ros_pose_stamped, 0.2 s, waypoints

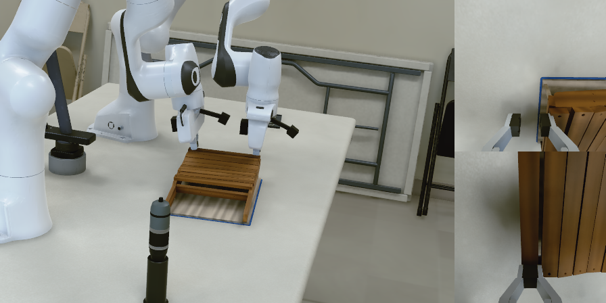R 323 121 86, 21 2 -98, 11 -99 0, 0. L 490 175 79, 0 0 -100, 12 -99 0, 24. Camera 830 -1692 751, -21 92 -34, 97 25 8
right_pose: {position: {x: 0.3232, y: 0.1212, z: 0.0862}, orientation: {x: -0.993, y: -0.054, z: -0.105, w: 0.006}}
right_gripper: {position: 0.0000}
left_pose: {position: {x: 0.4903, y: 0.1751, z: 0.0787}, orientation: {x: -0.998, y: -0.058, z: 0.002, w: 0.000}}
left_gripper: {position: 0.0235}

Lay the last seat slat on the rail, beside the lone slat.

right_pose: {position: {x: 0.3233, y: 0.1211, z: 0.0853}, orientation: {x: -0.993, y: -0.054, z: -0.105, w: 0.006}}
left_pose: {position: {x: 0.4909, y: 0.1736, z: 0.0789}, orientation: {x: -0.998, y: -0.058, z: 0.002, w: 0.000}}
